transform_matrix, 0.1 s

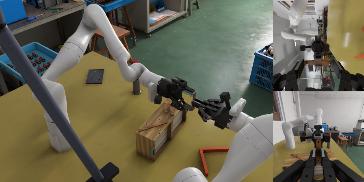R 420 -122 244, 0 100 0, 100 0 0, 12. L 419 -85 244, 0 -100 0, 1 0 -100, 73. Camera -348 -544 945, 57 56 -60, 68 -73 -4
right matrix: 0.000 1.000 -0.003 0.420 0.004 0.003 1.000 -0.122 1.000 0.000 -0.004 0.244; gripper: 0.012
left matrix: -1.000 0.013 -0.003 0.419 0.003 0.003 -1.000 -0.085 -0.013 -1.000 -0.003 0.244; gripper: 0.073

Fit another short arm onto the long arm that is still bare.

right matrix: 0.000 1.000 -0.003 0.420 0.004 0.003 1.000 -0.121 1.000 0.000 -0.004 0.244; gripper: 0.026
left matrix: -1.000 0.012 -0.002 0.419 0.002 0.003 -1.000 -0.085 -0.012 -1.000 -0.003 0.244; gripper: 0.068
